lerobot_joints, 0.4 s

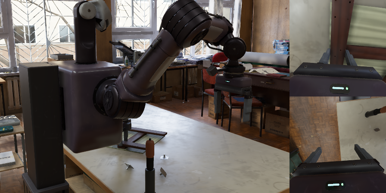R joints -10 136 25 111 -80 46 130, 409 -325 381, 0 0 -100, 0 100 0, 110. L joints 81 73 -102 86 -69 -2 45, 439 460 36, 0 1 -100, 85 52 1, 48. Torso joints 706. Base. Camera -362 -1010 651, 53 82 -21, 84 -54 0
{"right_j1.pos": -9.5, "right_j2.pos": 136.4, "right_j3.pos": 25.4, "right_j4.pos": 111.0, "right_j5.pos": -79.8, "right_j6.pos": 45.9, "right_j7.pos": 130.1, "right_grip.pos": 100, "left_j1.pos": 80.6, "left_j2.pos": 72.8, "left_j3.pos": -102.2, "left_j4.pos": 86.4, "left_j5.pos": -68.7, "left_j6.pos": -1.9, "left_j7.pos": 45.2, "left_grip.pos": 43, "t1.pos": 705.6, "forward.pos": 0.0, "left.pos": 0.0, "turn_left.pos": 0.0}

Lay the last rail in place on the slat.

{"right_j1.pos": -9.6, "right_j2.pos": 136.5, "right_j3.pos": 25.5, "right_j4.pos": 110.8, "right_j5.pos": -79.8, "right_j6.pos": 46.0, "right_j7.pos": 130.1, "right_grip.pos": 100, "left_j1.pos": 80.1, "left_j2.pos": 72.0, "left_j3.pos": -102.4, "left_j4.pos": 85.9, "left_j5.pos": -68.4, "left_j6.pos": -2.0, "left_j7.pos": 45.6, "left_grip.pos": 34, "t1.pos": 705.2, "forward.pos": 0.1, "left.pos": 0.0, "turn_left.pos": 0.0}
